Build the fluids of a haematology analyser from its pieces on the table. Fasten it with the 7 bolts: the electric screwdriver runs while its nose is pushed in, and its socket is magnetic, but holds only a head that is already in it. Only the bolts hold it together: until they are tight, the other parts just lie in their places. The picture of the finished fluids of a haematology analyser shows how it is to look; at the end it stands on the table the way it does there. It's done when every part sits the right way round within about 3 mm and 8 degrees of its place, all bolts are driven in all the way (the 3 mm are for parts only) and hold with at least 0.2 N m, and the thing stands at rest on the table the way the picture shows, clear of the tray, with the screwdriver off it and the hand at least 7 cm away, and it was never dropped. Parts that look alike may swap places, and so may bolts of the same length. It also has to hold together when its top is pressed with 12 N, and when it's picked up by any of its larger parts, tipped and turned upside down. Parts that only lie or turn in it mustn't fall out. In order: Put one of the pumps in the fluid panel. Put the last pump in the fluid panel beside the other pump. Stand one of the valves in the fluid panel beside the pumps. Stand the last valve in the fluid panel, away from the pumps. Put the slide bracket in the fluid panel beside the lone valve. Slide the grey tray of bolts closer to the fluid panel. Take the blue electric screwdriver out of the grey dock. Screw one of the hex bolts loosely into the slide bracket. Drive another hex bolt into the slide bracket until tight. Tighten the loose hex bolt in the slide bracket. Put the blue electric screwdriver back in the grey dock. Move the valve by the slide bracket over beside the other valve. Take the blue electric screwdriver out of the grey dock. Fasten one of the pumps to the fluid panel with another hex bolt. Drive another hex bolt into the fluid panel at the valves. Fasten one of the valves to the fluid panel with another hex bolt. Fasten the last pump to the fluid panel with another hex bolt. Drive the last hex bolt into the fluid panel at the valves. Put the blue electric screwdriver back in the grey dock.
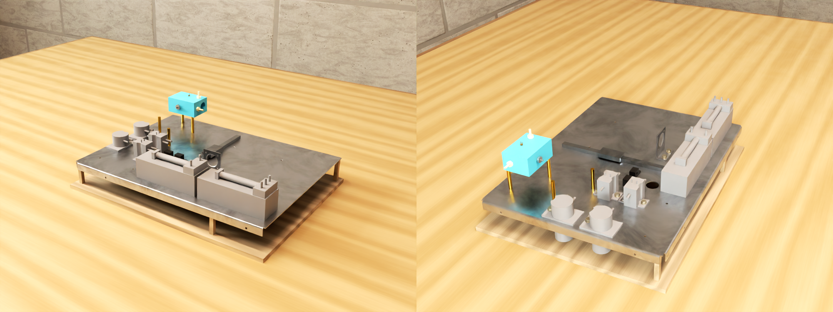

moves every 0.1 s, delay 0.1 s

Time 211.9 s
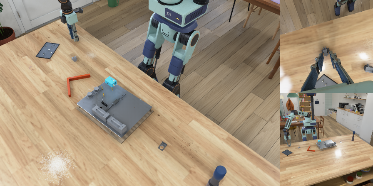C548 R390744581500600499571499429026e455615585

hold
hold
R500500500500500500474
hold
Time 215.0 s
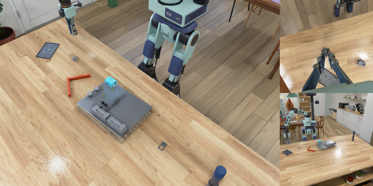C548 R390732581500600499571499429015e458606585

R500500500
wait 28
R501499497500501500500
R503498492500503500500
R506496484500505500500
R509494477500507500500
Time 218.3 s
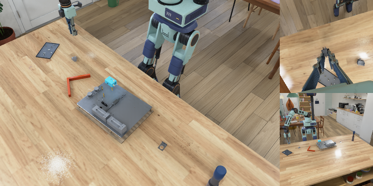C548 R391731579500600499568499427015e458604583

R514492468500510500500
R517490462500512500500
R519490457500513500500
R518491455500514500500
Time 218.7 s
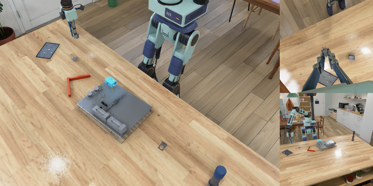C548 R397728565499600499556500417015e462597573

R518492455500514500500
R518492454500513499500
R518493454500514499500
R518493454500514500500
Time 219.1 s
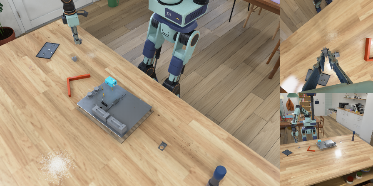C548 R405724545500600500537500407015e467592559

R518494455500514500500
R519495456500514500500
R519495455500514500500
R519495455500513500500
